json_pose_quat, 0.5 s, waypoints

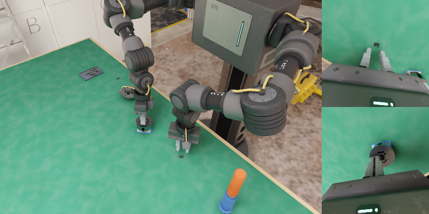R 519 -35 61, 9 11 -99, -69 -71 -14, 3. L 471 163 41, 0 0 -100, 59 -81 -1, 26. Base. Camera 885 548 827, -44 -56 -71, -78 62 0
{"right": {"position": [0.519, -0.035, 0.061], "rotation": [0.066, -0.926, 0.372, -0.022], "gripper": 0.003}, "left": {"position": [0.471, 0.163, 0.041], "rotation": [0.003, -0.950, -0.312, 0.001], "gripper": 0.026}, "base": [0.000, 0.000, 0.000]}

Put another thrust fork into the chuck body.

{"right": {"position": [0.515, -0.036, 0.060], "rotation": [0.058, -0.926, 0.372, -0.019], "gripper": 0.000}}
